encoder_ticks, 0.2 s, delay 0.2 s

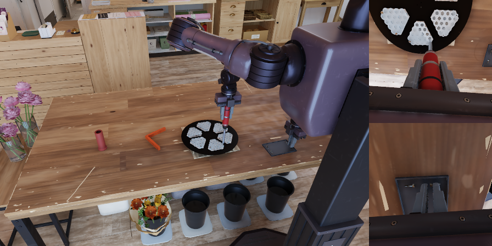R joints 39 40 -80 88 -60 -36 28, 372 -175 787, 0 0 -100, -99 -11 0, 8. L joints 100 39 -125 110 -61 -2 -23, 423 180 977, 0 0 -100, 0 -100 0, 29. Torso joints 872. Base. Camera -520 563 1644, 80 -16 -58, -20 -98 -1
2488,2506,1143,3045,1365,1642,2364,8,3184,2496,627,3294,1359,2022,1788,29,872,0,0,2048

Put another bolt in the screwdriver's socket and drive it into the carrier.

2484,2501,1138,3033,1380,1642,2353,9,3171,2502,642,3293,1350,2014,1784,0,871,0,0,2048
